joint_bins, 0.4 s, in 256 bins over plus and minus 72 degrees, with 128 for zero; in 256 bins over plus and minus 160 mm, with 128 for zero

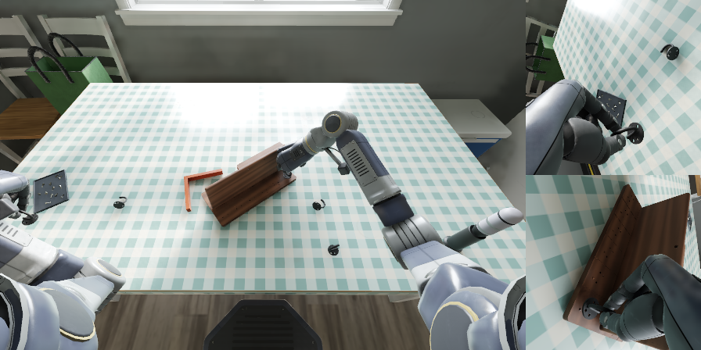R joints 24 47 -48 73 65 -85 -99, 553 -81 59, 42 6 -90, -43 89 -15, 0, tips 15 37 125, 17 51 125, 6 44 71, -10 40 64, -21 40 57. L joints 53 38 6 109 11 -115 -61, 330 544 189, -15 40 -91, -99 1 17, 0, tips 15 -40 124, 16 -55 126, 7 -43 71, -10 -41 63, -21 -39 57. Torso joints 529. Base. Head 0 53. Camera 107 1 622, 60 0 -80, 0 -100 0

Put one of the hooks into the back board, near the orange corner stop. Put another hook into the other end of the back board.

129 128 125 127 129 130 127 1 128 128 128 128 128 128 128 128 128 128 128 128 128 128 128 128 128 128 128 128 128 128 0 128 128 128 128 128 128 128 128 128 128 128 128 128 128 128 128 128 128 128 128 128
